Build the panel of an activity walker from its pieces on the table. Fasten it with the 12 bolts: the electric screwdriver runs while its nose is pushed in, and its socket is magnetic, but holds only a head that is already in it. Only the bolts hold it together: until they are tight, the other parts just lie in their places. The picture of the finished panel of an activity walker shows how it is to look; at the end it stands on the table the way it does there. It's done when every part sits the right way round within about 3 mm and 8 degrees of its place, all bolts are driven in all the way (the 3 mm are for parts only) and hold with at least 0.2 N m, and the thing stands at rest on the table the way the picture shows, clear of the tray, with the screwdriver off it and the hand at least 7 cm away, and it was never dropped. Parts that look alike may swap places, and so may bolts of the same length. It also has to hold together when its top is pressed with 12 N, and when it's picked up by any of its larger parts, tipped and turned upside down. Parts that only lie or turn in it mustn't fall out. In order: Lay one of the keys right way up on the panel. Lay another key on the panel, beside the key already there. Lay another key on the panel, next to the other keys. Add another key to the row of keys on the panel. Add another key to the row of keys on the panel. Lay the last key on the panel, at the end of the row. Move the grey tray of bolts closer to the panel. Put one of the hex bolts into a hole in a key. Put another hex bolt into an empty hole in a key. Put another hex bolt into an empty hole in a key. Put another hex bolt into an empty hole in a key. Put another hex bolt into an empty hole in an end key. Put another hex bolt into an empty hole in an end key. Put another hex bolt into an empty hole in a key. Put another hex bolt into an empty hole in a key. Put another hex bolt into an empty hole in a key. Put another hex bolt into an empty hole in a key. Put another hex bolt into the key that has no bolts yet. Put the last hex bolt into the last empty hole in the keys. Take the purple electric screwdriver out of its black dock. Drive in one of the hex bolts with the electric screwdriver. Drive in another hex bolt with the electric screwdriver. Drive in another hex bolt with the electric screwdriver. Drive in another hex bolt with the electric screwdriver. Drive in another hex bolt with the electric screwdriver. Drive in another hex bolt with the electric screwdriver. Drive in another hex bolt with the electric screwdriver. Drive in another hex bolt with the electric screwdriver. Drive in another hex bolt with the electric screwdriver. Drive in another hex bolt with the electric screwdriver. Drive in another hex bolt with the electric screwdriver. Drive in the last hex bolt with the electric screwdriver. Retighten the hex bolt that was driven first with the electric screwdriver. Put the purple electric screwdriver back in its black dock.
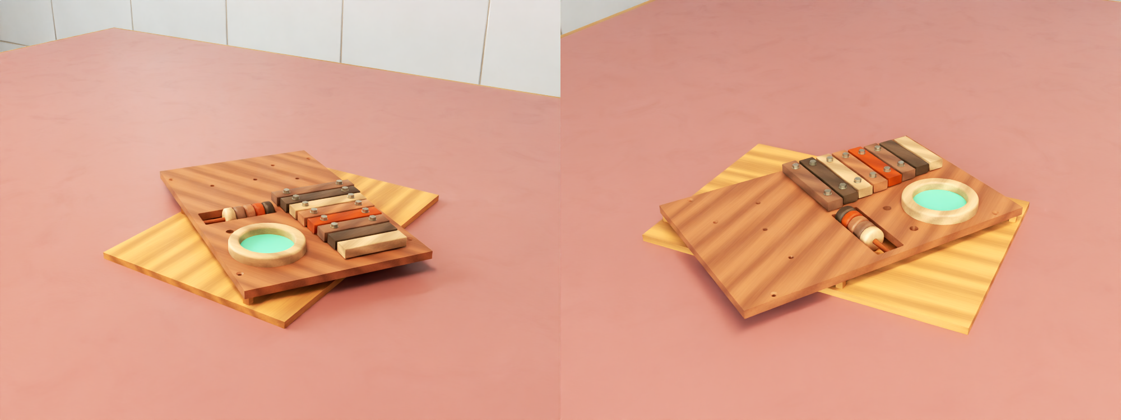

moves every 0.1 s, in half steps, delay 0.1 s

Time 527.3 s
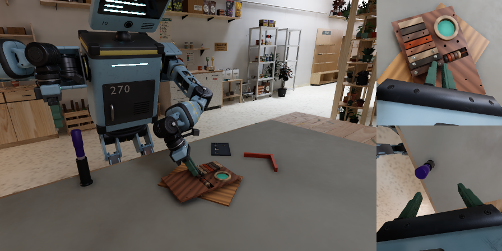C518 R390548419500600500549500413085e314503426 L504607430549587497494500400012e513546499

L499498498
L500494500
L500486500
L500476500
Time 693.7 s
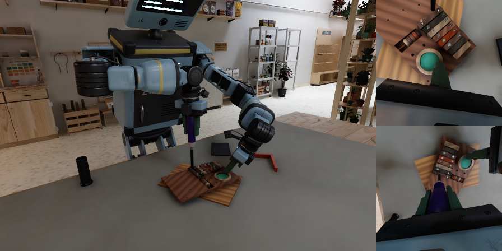C518 R500569439500600500588500452034e433510401 L533607433452585524545500589000e563544496

hold
hold
hold
hold
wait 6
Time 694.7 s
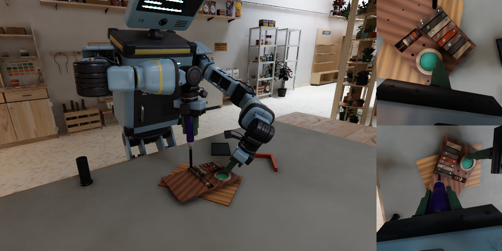C518 R499569440499600500588501452034e433511401 L533607433452585524545500589000e563544496

hold
hold
hold
hold
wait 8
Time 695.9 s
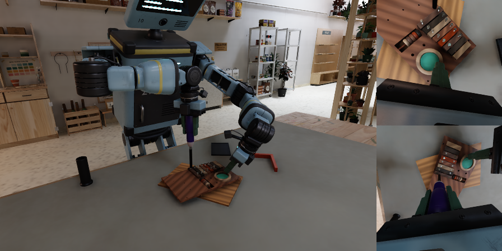C518 R499569440499600500588501452034e433511401 L533607433452585524545500589000e563544496

hold
hold
hold
hold
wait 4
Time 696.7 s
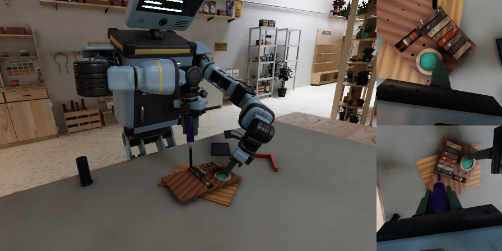C518 R499569440499600500588501452034e433511401 L533607433452585524545500589000e563544496

hold
hold
hold
hold
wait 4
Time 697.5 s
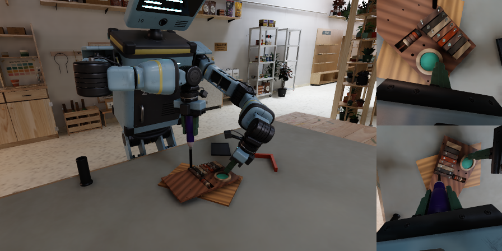C518 R499569440499600500588501452034e433511401 L533607433452585524545500589000e563544496

hold
hold
hold
hold
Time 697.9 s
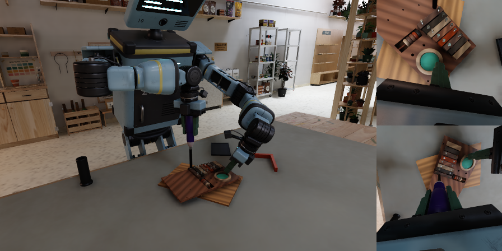C518 R499569440499600500588501452034e433511401 L533607433452585524545500589000e563544496

hold
hold
hold
hold
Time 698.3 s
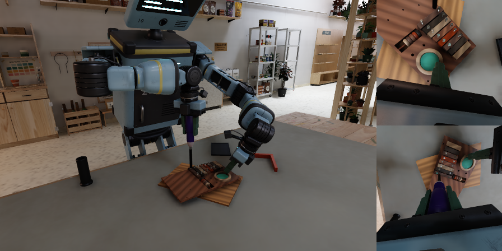C518 R499569440499600500588501452034e433511401 L533607433452585524545500589000e563544496

hold
hold
hold
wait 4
R500498503
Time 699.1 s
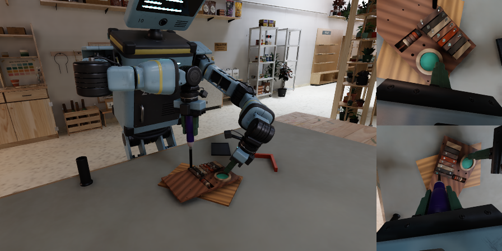C518 R499569440499600500588501452034e433511401 L533607433452585524545500589000e563544496

R501498507
R500500510
R500502513
R500504510
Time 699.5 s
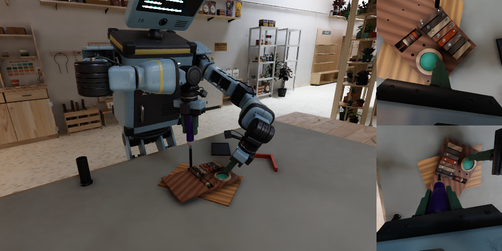C518 R499569442500600500588500452034e434511402 L533607433452585524545500589000e563544496

R501502504
R501502502
hold
R502502499
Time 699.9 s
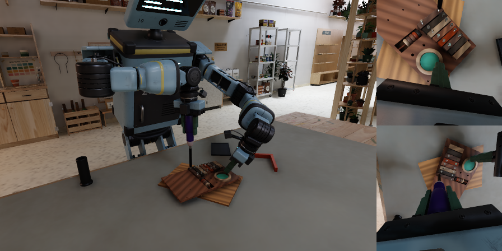C518 R499570443499600500588501452034e434511402 L533607433452585524545500589000e563544496

R502502499
hold
hold
hold
